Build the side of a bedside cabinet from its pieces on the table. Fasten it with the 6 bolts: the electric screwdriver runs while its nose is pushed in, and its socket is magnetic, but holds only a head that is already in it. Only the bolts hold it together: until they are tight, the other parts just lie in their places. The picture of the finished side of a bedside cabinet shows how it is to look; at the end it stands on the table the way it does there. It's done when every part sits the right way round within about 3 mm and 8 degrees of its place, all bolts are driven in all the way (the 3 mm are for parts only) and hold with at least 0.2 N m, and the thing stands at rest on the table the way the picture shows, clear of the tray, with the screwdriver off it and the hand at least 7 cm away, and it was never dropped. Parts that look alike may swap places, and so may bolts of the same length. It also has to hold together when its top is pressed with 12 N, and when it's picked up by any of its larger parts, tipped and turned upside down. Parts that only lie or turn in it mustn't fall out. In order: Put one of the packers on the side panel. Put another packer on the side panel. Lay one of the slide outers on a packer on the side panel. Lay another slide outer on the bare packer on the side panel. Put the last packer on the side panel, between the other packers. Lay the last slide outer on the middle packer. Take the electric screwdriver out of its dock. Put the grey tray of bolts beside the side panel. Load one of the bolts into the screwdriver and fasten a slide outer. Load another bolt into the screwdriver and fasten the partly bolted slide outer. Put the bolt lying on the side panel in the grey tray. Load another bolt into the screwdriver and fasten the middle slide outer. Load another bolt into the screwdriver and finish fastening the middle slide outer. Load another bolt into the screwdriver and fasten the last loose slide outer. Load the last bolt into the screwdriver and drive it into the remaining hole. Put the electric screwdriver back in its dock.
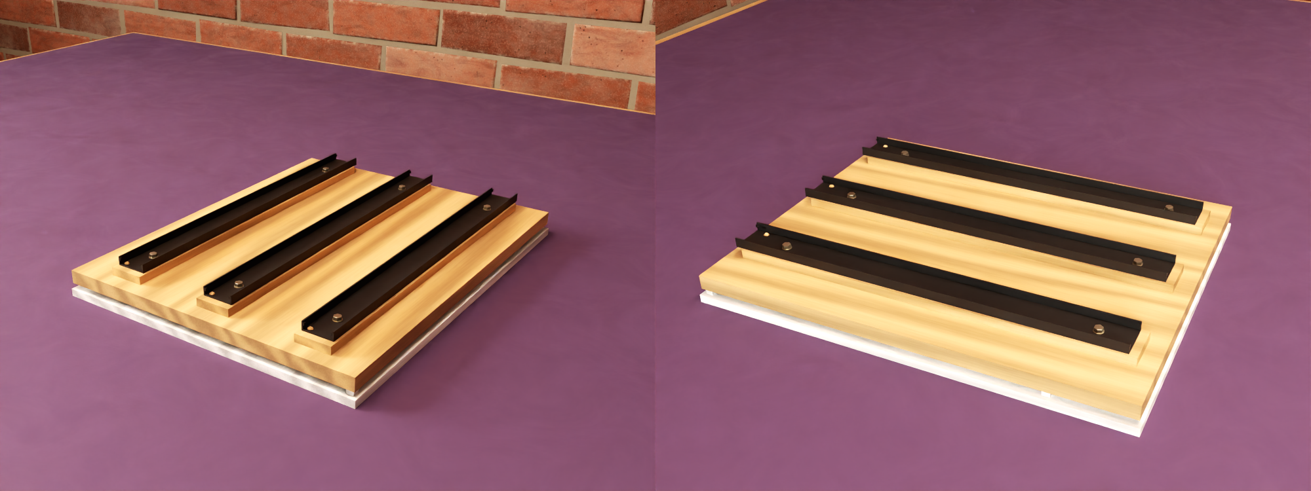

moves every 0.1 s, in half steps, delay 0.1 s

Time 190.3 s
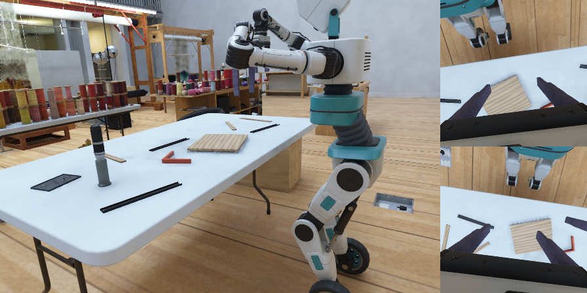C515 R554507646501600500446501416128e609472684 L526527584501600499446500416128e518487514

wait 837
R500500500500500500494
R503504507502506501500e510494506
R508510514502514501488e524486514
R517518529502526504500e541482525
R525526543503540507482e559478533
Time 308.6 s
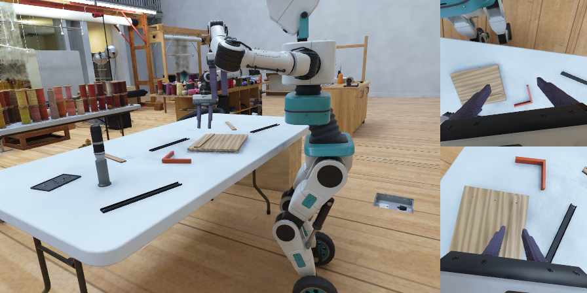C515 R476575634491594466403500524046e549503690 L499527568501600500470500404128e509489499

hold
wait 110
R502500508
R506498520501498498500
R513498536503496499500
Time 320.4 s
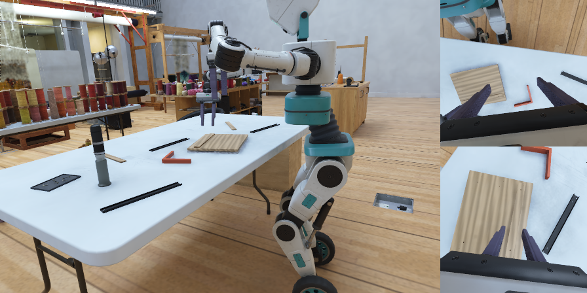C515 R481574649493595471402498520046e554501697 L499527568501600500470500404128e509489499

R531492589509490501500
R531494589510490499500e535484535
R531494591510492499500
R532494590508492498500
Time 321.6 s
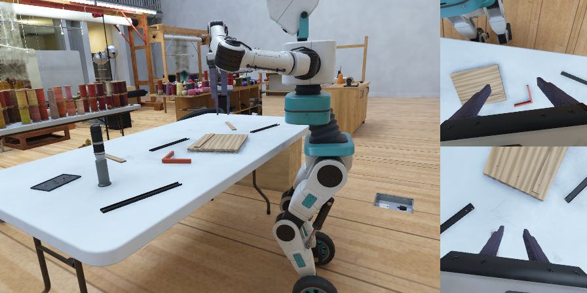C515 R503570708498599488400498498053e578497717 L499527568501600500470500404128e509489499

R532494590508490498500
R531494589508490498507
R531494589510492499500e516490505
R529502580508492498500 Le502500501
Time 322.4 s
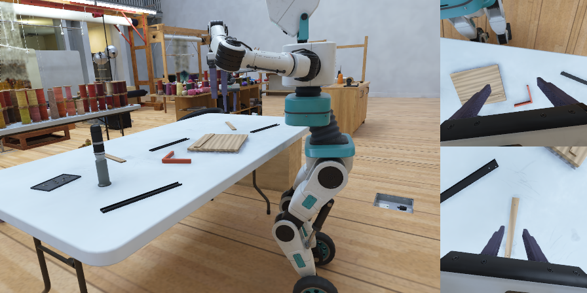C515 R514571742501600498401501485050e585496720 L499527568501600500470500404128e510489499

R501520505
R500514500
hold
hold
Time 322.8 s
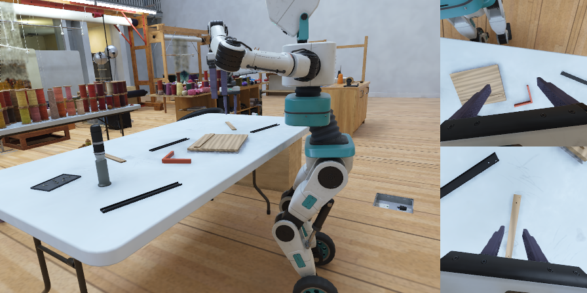C515 R515575743501600499401501486050e585498720 L499527568501600500470500404128e509489499

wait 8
R500502500500500500496
R500508500
R500520500
R500532500500498500506
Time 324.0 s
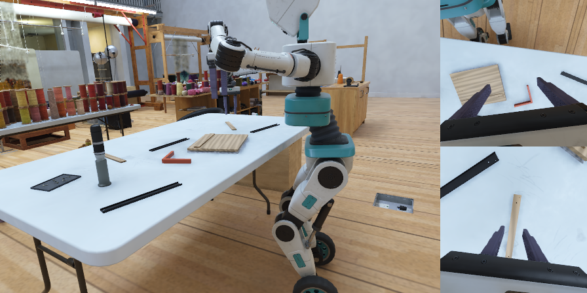C515 R515576743501600499401501486050e585498720 L499527568501600500470500404128e509489499

R500542500
R500548500
R499550502
R500546500
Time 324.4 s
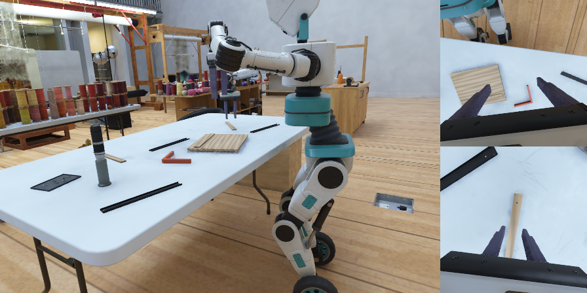C515 R515584743501600499401501485046e584502719 L499527568501600500470500404128e509489499

R500538500
R500532500
R500528500
R499520502
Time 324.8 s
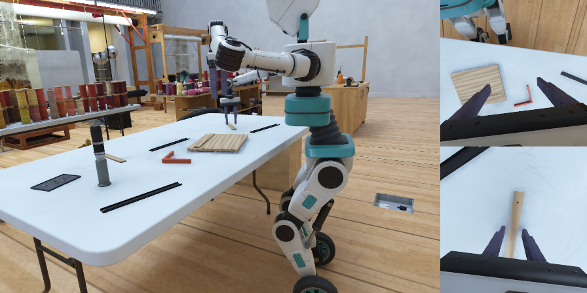C515 R515593743501600499401501485046e582506718 L499527568501600500470500404128e509489499

R500514500
R500510500
R500506500
hold
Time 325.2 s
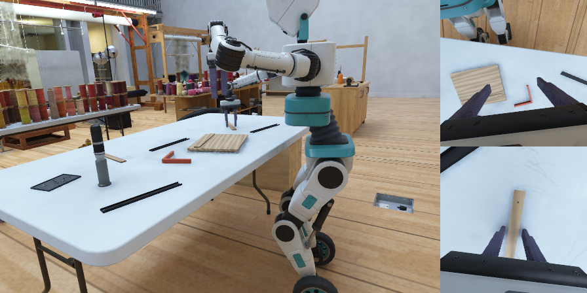C515 R515597743501600499401501485046e582507718 L499527568501600500470500404128e509489499

hold
R500500500500500500466
hold
hold
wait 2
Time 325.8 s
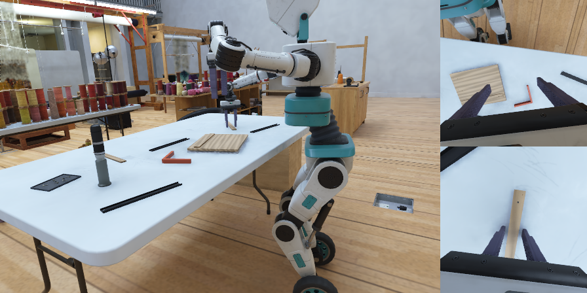C515 R515597743501600499401501485038e582508718 L499527568501600500470500404128e509489499

hold
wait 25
R500498500 L501500498
R500492500 L506500490
R500484500 L513500475e517488473
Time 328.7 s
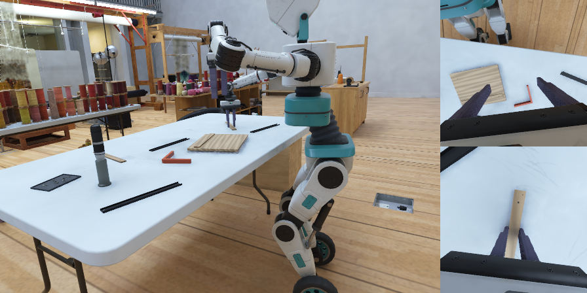C515 R515597743501600499401501485027e582507718 L499527568501600500470500405128e510489498

R500472500 L521500457e532478451
R500464496 L529500445e542478439
R501460482500502500500 L530500439e550482437
R501460468 L531500441
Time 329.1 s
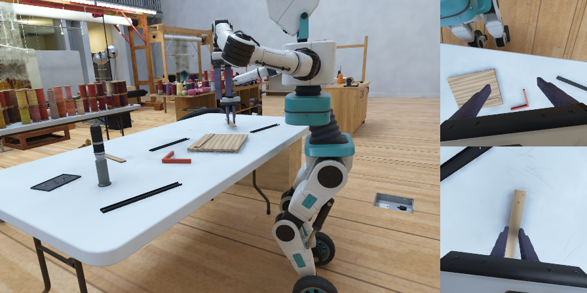C515 R515590742501600499401501485027e583504719 L504527558501600500470500404128e516485489

R501468449500504500500 L524500456
R499476432500508500500 L514500473
R500484418500508500500 L506500487
R501486409498508499500 L502500497
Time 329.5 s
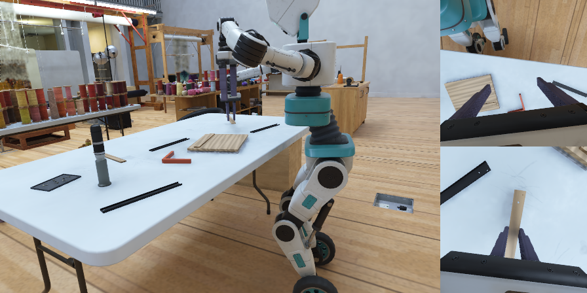C515 R515584730500600500401500490027e587501721 L509527549501600500470500405128e524486479

R500486407498508499500
R500486407498508499500
R500488407498508499500
R500488407498508499500
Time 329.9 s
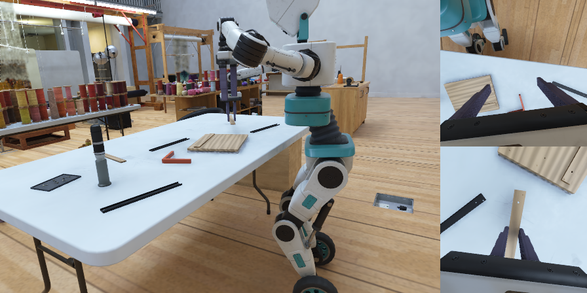C515 R515581709501600500400501496027e588499721 L509527549501600500470500405128e524486479

R499486408498508499500e479488492
R501486409497508501500
R501490409497508501500
R501490409500508500500
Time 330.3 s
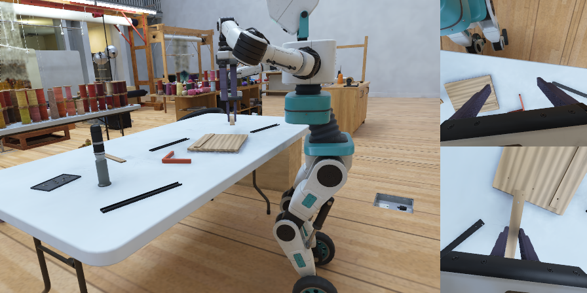C515 R515578689500600500400501502027e583497719 L509528549501600500470500404128e524484479

R499486408500508500500e460488478
R499486406498508499500 Le501502503
R500486407498508499500
R500484407500508500500
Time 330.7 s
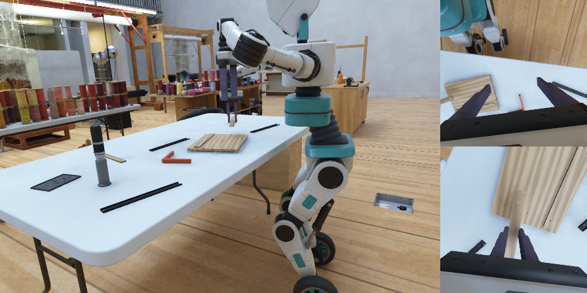C515 R515575665501600500400501509027e572494713 L509527549501600500470500404128e524485479

R502486408500508500500
R500486407498508499500
R499486408497508501500
R499488408499508502500
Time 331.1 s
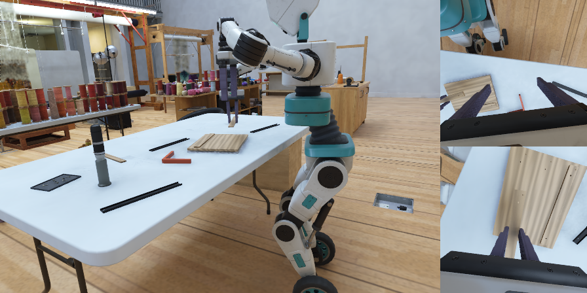C515 R515572647501600500401501515027e563493706 L509527549501600500470500404128e524485479

R499488408500508500500
R498488410498508499500
R499496420497508501500
R503506434499506502500
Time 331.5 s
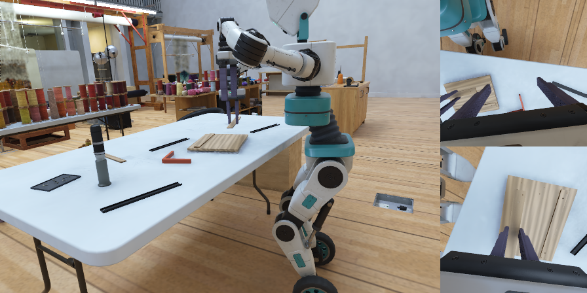C515 R515570627501600500402501521027e552492694 L509527549501600500470500404128e524485479

R500514453
R499518471500502500500
R501520487
R500516496
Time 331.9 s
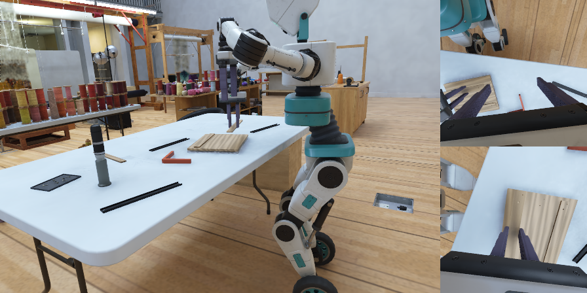C515 R515573618501600500403501524027e547494686 L509527549501600500470500404128e524485479

hold
R499502502
hold
hold
hold
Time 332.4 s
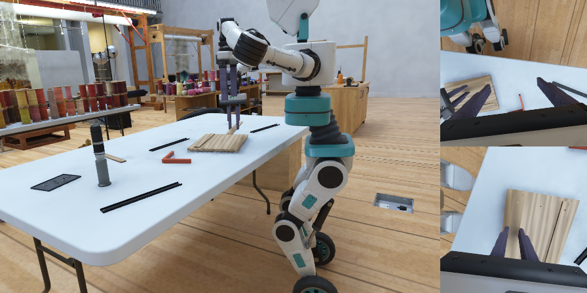C515 R515575618500600500403500524027e547495685 L509527549501600500470500404128e524485479

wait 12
R500504500
R500512500
R500522500
R500532500
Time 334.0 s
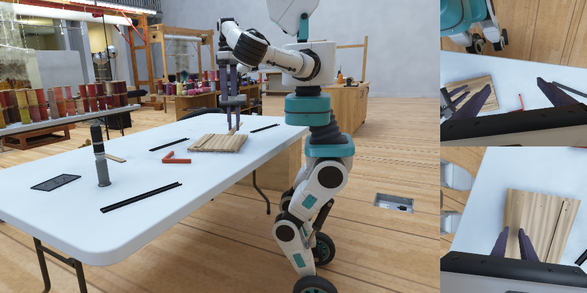C515 R515576618500600500403500524027e546495685 L509527549501600500470500404128e524485479

R500538500
R500540500499500502500
R499538497
R500534500
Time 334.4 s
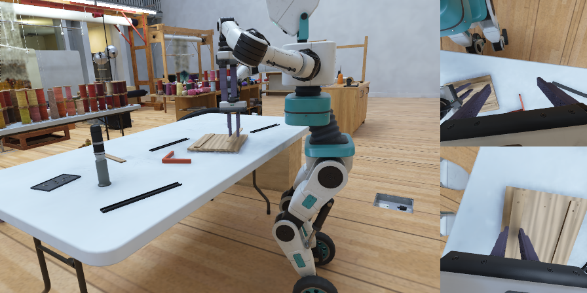C515 R515585618500600499403500524027e546500685 L509527549501600500470500404128e524485479

R500528500
R500520500e498504496
R500512500
R500506500
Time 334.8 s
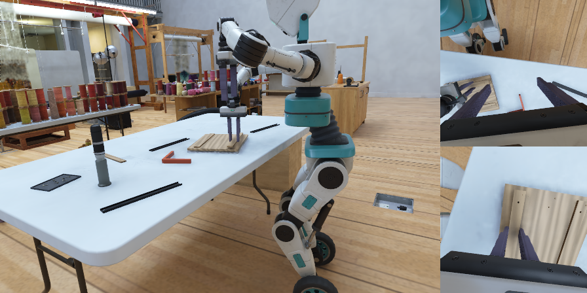C515 R515591618500600499403500524027e546503684 L509528549501600500470500404128e524486479

R498504499
R498506499
hold
R500502500
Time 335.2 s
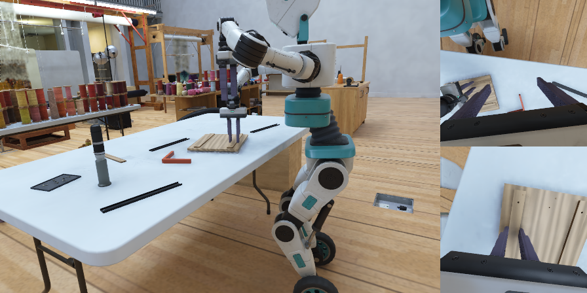C515 R515592618500600499403500524027e546503684 L509527549501600500470500404128e524486479

hold
R502502501
hold
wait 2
R498502499
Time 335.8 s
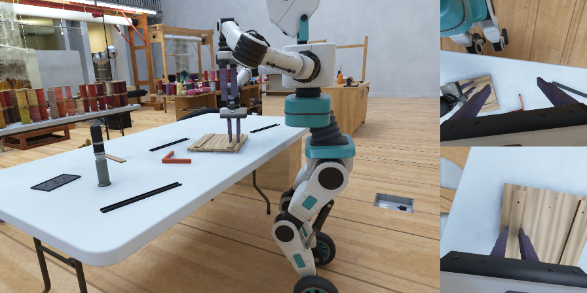C515 R515592618500600499403500524027e546503684 L509527549501600500470500404128e524486479

hold
R499502497
hold
R500502500
R500504500
hold
hold
R500506500
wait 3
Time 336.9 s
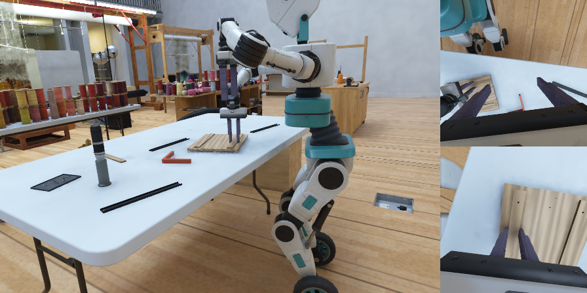C515 R515592618500600499403500524027e546504684 L509527549501600500470500404128e524486479

hold
hold
R500506500500500500519
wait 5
R505504499
R505500499
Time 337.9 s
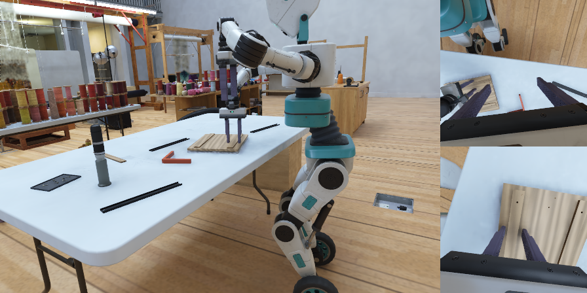C515 R514592618500600499403500524045e546504684 L509527549501600500470500404128e524486479

R505492499
R502478501
R500466500
R498456499
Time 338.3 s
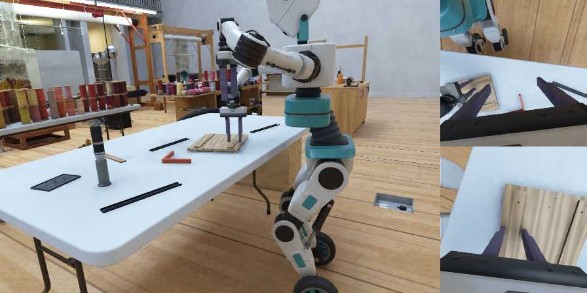C515 R515590618500600499403500524046e546502684 L509527549501600500470500404128e524486479

R500450500
R500454500
R500462500
R498472499
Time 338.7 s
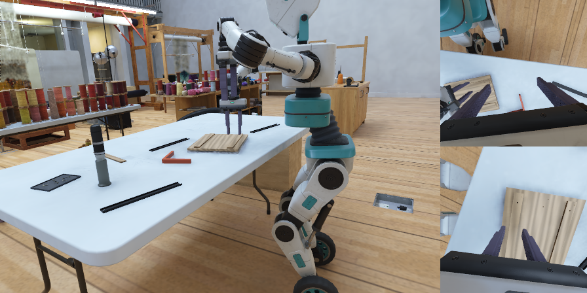C515 R515579618500600499403500524046e547496685 L509527549501600500470500404128e524486479

R500482500
R500490500
hold
hold
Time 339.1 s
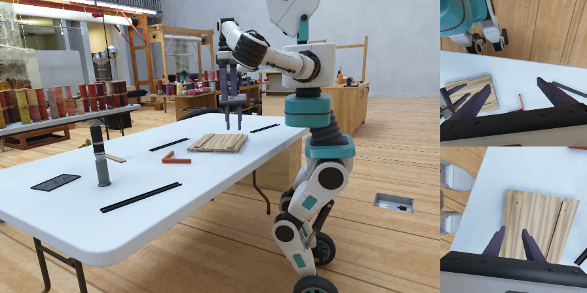C515 R515575618500600499403500524046e547495685 L509527549501600500470500404128e524486479

hold
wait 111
L498500499500500500491
L492504493500496500500
L484510483499492502483
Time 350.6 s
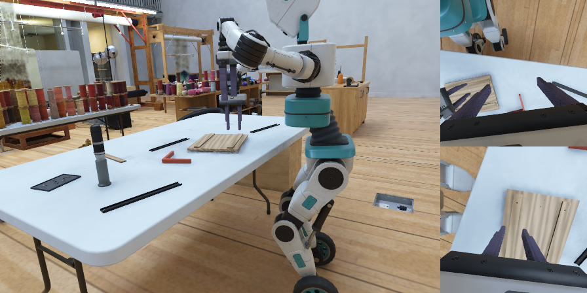C515 R515575618500600499403500524046e547495685 L508528549501600500471500404128e524486479

L469520470498486503500
L456526457497480505491
L446534446497474505500
L438538439494472506492
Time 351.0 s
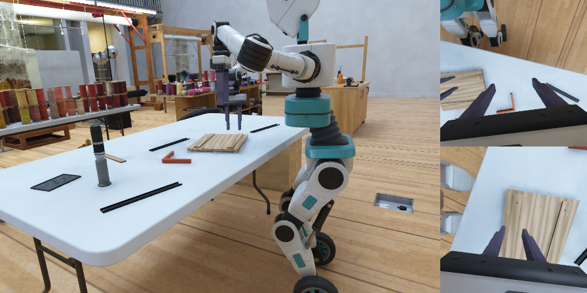C515 R515575618500600499403500524046e547495685 L501532541499600498483498401102e527489476

L435540437496470507500
L436540436495470509491
L434540435495470509500
L432538438497470510491
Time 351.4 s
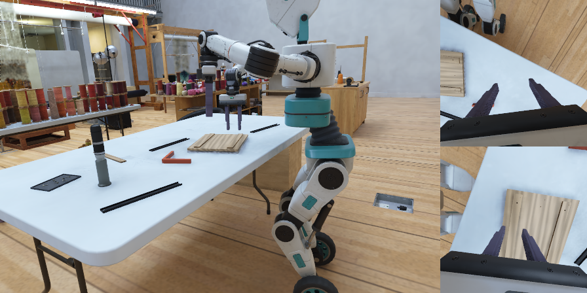C515 R515575618500600499403500524046e547495685 L486541527495600494506494400085e532494471

L433538436497472510500
L433538436497472510492
L433540436498470511500
L433540436498470511491e504502498
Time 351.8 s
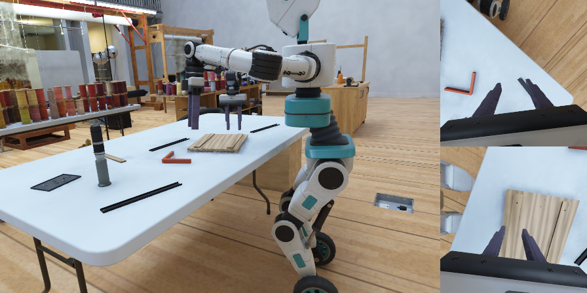C515 R515575618500600499403500524046e547495685 L472550512491599491529493404068e534497469

L433540436497470512500
L432538438497470512491
L435540437498470511500
L434540439500472512500
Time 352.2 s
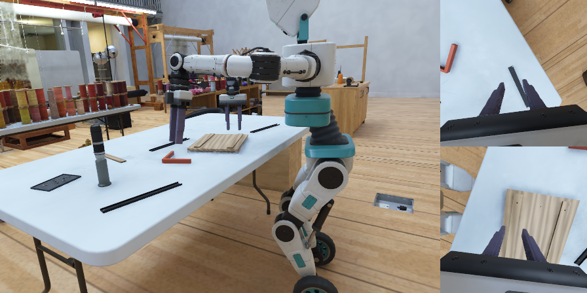C515 R515575618500600499403500524046e547495685 L457559498487598486551495414050e533498470

L438542444500476512500
L447544452498478511500
L459542464499484509500
L470538477501490505500
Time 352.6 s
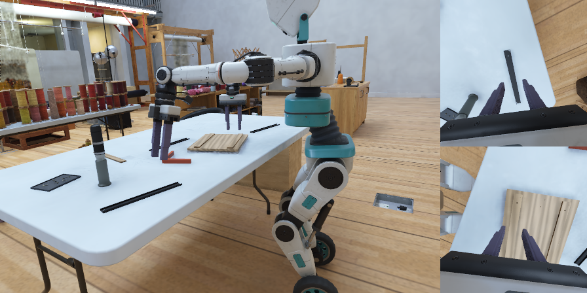C515 R515575618500600499403500524046e547495685 L445569485483597483566498425050e529501472

L482528487
L493520496499500502500
L497510501
L499502502
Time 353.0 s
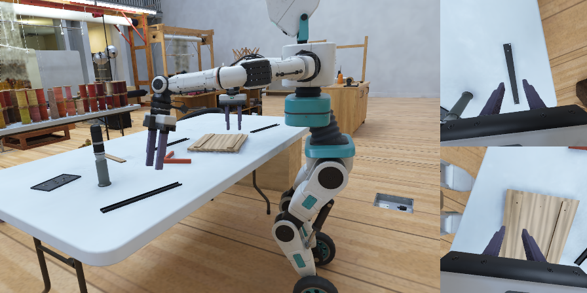C515 R515575618500600499403500524046e547495685 L442574482482597483568499427050e527502474

hold
hold
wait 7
L498504499500500500496
L498510499
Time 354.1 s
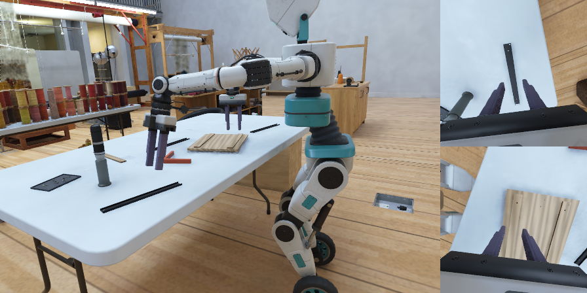C515 R515575618500600499403500524046e547495685 L442574482482597483568500426050e527502474

L496520500
L493530496500500500506
L491538495
L490546494501500503500
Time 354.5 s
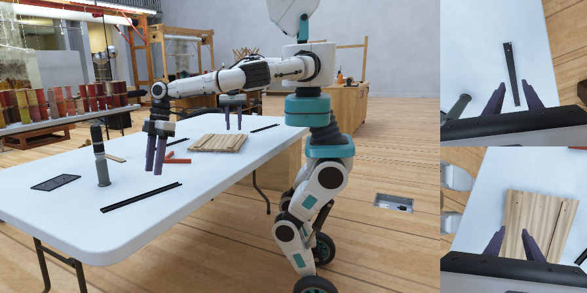C515 R515575618500600499403500524046e547495685 L441580482482597483568500426046e526504475

L488548493
L488546493e487508513
L490540494
L491532495
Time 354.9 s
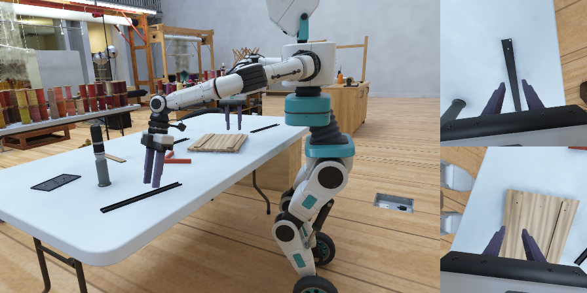C515 R515575618500600499403500524046e547494685 L438590480481597483568500426046e524506477

L496526495
L498520496
L498514496
L498508496
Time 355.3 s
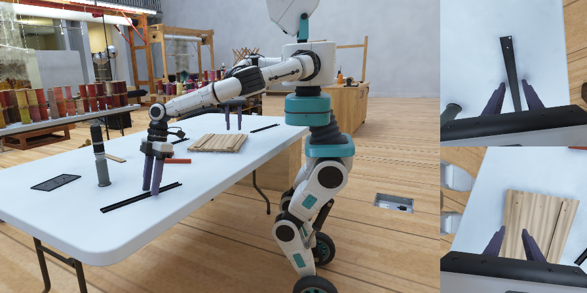C515 R515575618500600499403500524046e547494685 L437595479481597483568500426046e522509479

L498504499
hold
L499502502500500500466
hold
hold
